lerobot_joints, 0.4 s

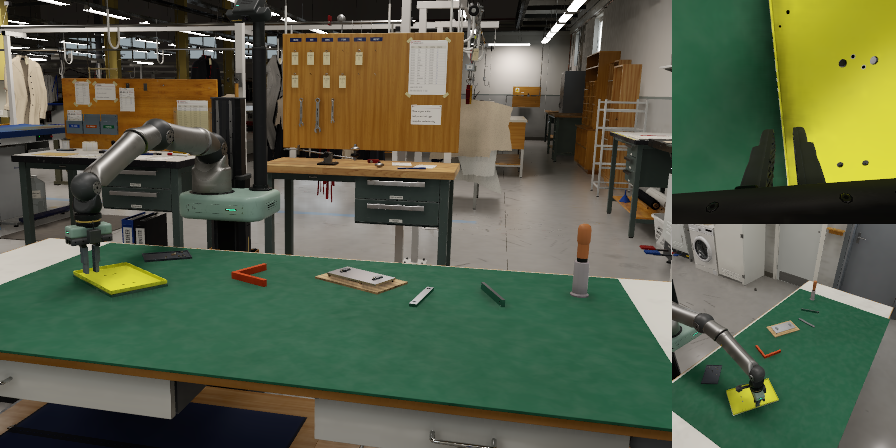R joints 1 74 -5 42 6 65 -61, 757 -33 54, 0 0 -100, -83 56 0, 16. Torso joints 534. Base. Camera 2289 1034 532, -95 -24 -20, -24 97 1
{"j1.pos": 0.7, "j2.pos": 73.6, "j3.pos": -5.4, "j4.pos": 41.6, "j5.pos": 5.7, "j6.pos": 64.9, "j7.pos": -61.0, "grip.pos": 15, "t1.pos": 534.0, "forward.pos": 0.0, "left.pos": 0.0, "turn_left.pos": 0.0}

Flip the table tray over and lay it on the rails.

{"j1.pos": 0.7, "j2.pos": 73.9, "j3.pos": -5.4, "j4.pos": 41.6, "j5.pos": 5.7, "j6.pos": 64.7, "j7.pos": -60.9, "grip.pos": 18, "t1.pos": 534.0, "forward.pos": 0.0, "left.pos": 0.0, "turn_left.pos": 0.0}
